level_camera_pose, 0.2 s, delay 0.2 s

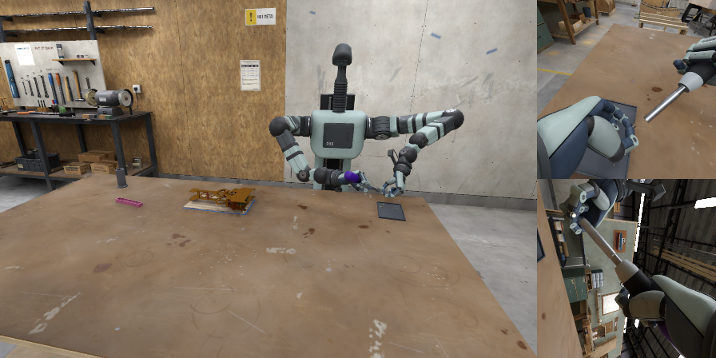R 358 401 969, 39 44 -81, 68 -73 -6, 0, tips 30 53 86, 17 30 59, 4 29 59, -7 26 55. L 458 460 1077, -76 64 4, -26 -36 89, 0, tips 15 -33 90, 16 -43 92, 6 -37 53, -9 -36 47. Base. Camera 526, 0 34 94, 100 0 0
R589600492539544419568427494000t500500500i500500500m500500500r500500500 L614615519424564504474464589000t500500500i500500500m500500500r500500500 B500500500

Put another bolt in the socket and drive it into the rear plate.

R591601493539544419569427493000t499502499i502508488m500508489r500509489 L614614520422562504474462589000t502488492i503512491m500500501r500500501
